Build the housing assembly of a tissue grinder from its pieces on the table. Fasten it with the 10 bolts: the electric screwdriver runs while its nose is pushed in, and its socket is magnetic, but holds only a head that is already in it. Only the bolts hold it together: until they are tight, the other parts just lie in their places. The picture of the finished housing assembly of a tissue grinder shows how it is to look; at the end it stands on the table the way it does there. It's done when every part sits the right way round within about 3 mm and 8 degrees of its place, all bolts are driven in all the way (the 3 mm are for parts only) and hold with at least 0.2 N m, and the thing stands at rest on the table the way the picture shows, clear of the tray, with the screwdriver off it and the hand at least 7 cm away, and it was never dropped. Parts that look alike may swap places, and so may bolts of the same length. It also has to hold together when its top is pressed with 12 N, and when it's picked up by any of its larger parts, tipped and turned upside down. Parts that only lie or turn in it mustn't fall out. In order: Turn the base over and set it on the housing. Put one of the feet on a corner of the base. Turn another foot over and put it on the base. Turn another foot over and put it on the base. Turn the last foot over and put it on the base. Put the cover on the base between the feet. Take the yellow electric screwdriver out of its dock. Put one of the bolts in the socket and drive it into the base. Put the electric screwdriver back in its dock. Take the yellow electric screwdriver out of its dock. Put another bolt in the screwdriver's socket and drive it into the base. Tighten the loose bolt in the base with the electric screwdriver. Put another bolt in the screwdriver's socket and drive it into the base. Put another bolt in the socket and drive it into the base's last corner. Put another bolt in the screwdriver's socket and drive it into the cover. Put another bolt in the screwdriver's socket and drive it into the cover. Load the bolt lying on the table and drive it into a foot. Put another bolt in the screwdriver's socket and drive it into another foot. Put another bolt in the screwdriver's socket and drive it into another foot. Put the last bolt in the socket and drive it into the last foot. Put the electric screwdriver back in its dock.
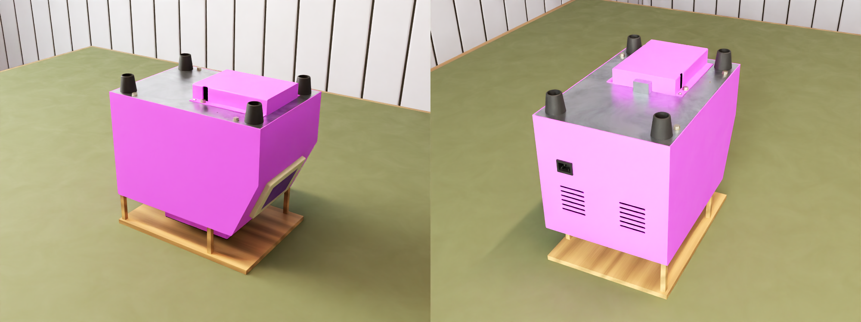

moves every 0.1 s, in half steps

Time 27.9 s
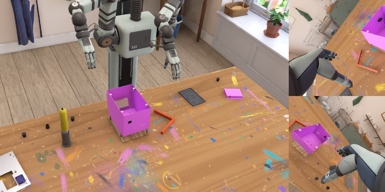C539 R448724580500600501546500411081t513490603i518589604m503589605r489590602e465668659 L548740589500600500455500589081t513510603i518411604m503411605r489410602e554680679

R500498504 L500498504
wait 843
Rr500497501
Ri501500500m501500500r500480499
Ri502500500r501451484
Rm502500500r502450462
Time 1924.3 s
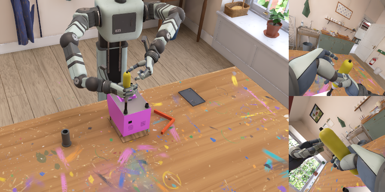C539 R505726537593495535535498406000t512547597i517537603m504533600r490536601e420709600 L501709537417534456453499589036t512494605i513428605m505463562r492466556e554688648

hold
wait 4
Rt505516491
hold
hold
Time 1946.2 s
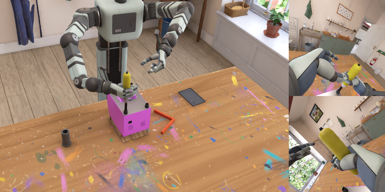C539 R505727537593495535535499406000t511547597i517537602m504533600r490537601e420710600 L515705545417534456453499589035t513494604i513428605m505463562r492466555e566683656

hold
hold
hold
hold
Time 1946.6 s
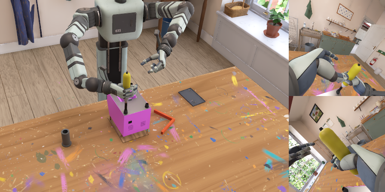C539 R505727537593495535535499406000t511547597i517537602m504533600r490537601e420710600 L515705545417534456453499589035t513494604i513428605m505463562r492466555e566683656

hold
hold
hold
hold
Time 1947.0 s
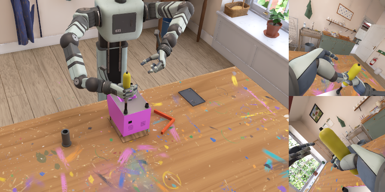C539 R505727537593495535535499406000t511547597i517537602m504533600r490537601e420710600 L515705545417534456453499589035t513494604i513428605m505463562r492466555e566683656

hold
hold
hold
hold
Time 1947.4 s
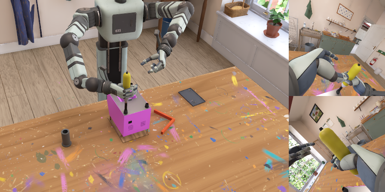C539 R505727537593495535535499406000t511547597i517537602m504533600r490537601e420710600 L515705545417534456453499589035t513494604i513428605m505463562r492466555e566683656

hold
Rr500498499
hold
hold
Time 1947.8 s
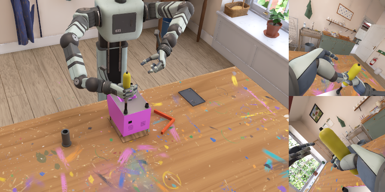C539 R505727537593495535535499406000t511547597i517537602m504533600r490536601e420710600 L515705545417534456453499589035t513494604i513428605m505463562r492466555e566683656

hold
hold
hold
hold
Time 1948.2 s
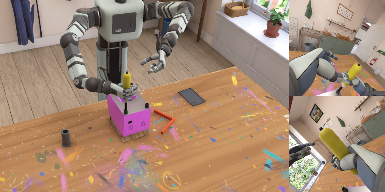C539 R505727537593495535535498406000t511547597i517537602m504533600r489536601e420710600 L515705545417534456453499589035t513494604i513428605m505463562r492466555e566683656

hold
hold
hold
hold
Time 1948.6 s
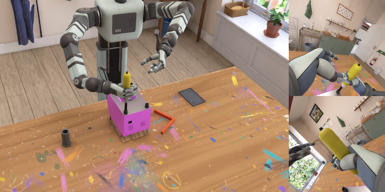C539 R505727537593495535535498406000t511547597i517537602m504533600r489536601e420710600 L515705545417534456453499589035t513494604i513428605m505463562r492466555e566683656

hold
hold
hold
hold
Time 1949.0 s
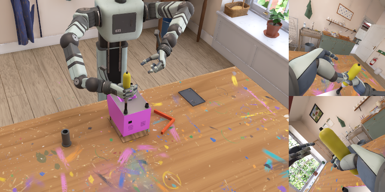C539 R505727537593495535535498406000t511547597i517537602m504533600r489536601e420710600 L515705545417534456453499589035t513494604i513428605m505463562r492466555e566683656

hold
hold
hold
hold
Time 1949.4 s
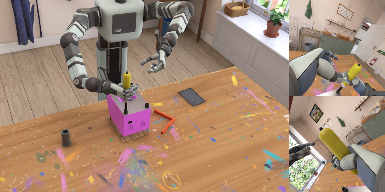C539 R505727537593495535535498406000t511547597i517537602m504533600r489536601e420710600 L515705545417534456453499589035t513494604i513428605m505463562r492466555e566683656

hold
hold
hold
hold
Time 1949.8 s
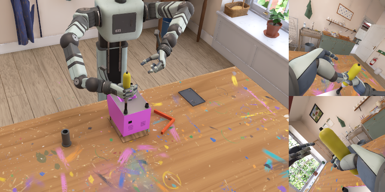C539 R505727537593495535535498406000t511547597i517537602m504533600r489536601e420710600 L515705545417534456453499589035t513494604i513428605m505463562r492466555e566683656

hold
hold
hold
hold
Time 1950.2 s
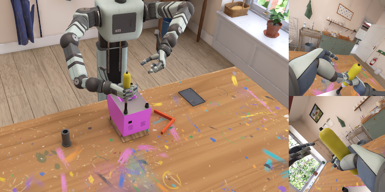C539 R505727537593495535535498406000t511547597i517537602m504533600r489536601e420710600 L515705545417534456453499589035t513494604i513428605m505463562r492466555e566683656

hold
hold
hold
hold
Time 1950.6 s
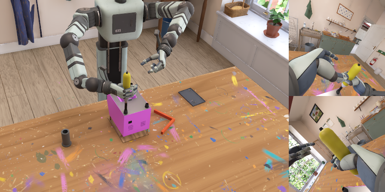C539 R505727537593495535535498406000t511547597i517537602m504533600r489536601e420710600 L515705545417534456453499589035t513494604i513428605m505463562r492466555e566683656

hold
hold
hold
hold
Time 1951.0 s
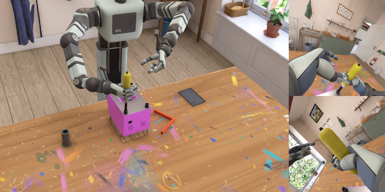C539 R505727537593495535535498406000t511547597i517537602m504533600r489536601e420710600 L515705545417534456453499589035t513494604i513428605m505463562r492466555e566683656

hold
hold
hold
hold
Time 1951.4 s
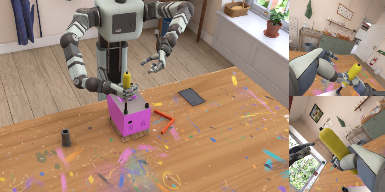C539 R505727537593495535535498406000t511547597i517537602m504533600r489536601e420710600 L515705545417534456453499589035t513494604i513428605m505463562r492466555e566683656

hold
Ri498486492
hold
Rt504516490
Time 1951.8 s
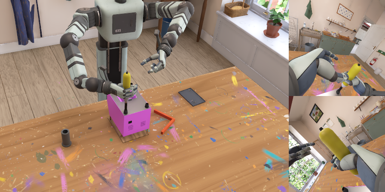C539 R505727537593495535535498406000t511547597i517537602m504533600r489536601e420710600 L515705545417534456453499589035t513494604i513428605m505463562r492466555e566683656

hold
hold
Rt504516491
Rr501498499
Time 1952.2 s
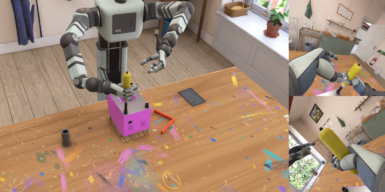C539 R505727537593495535535498406000t511547597i517537602m504532600r489536601e420710600 L515705545417534456453499589035t513494604i513428605m505463562r492466555e566683656

hold
hold
hold
hold
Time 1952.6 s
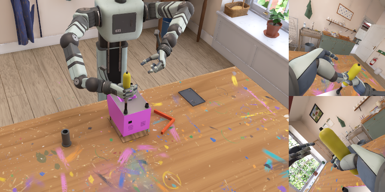C539 R505727537593495535535498406000t511547597i517537602m504532600r490536600e420710600 L515705545417534456453499589035t513494604i513428605m505463562r492466555e566683656

hold
hold
hold
hold
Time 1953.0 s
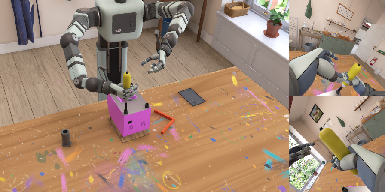C539 R505727537593495535535499406000t511547597i517537602m504532600r490536600e420710600 L515705545417534456453499589035t513494604i513428605m505463562r492466555e566683656

hold
hold
hold
hold
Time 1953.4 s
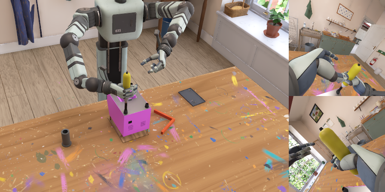C539 R505727537593495535535499406000t511547597i517537602m504532600r490536600e420710600 L515705545417534456453499589035t513494604i513428605m505463562r492466555e566683656

hold
hold
hold
hold
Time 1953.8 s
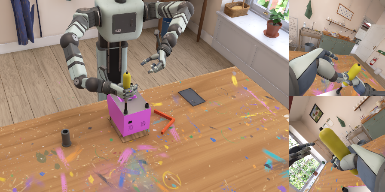C539 R505727537593495535535499406000t511547597i517537602m504532600r490536600e420710600 L515705545417534456453499589035t513494604i513428605m505463562r492466555e566683656

hold
Rr501499500
hold
hold
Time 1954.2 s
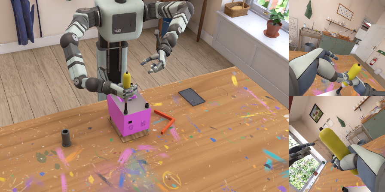C539 R505727537593495535535499406000t511547597i517537602m504532600r490537601e420710600 L515705545417534456453499589035t513494604i513428605m505463562r492466555e566683656

hold
Rr500498499
hold
hold
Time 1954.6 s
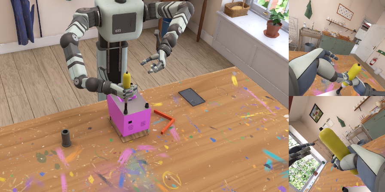C539 R505727537593495535535499406000t511547597i517537602m504532600r490537601e420710600 L515705545417534456453499589035t513494604i513428605m505463562r492466555e566683656

hold
hold
hold
hold
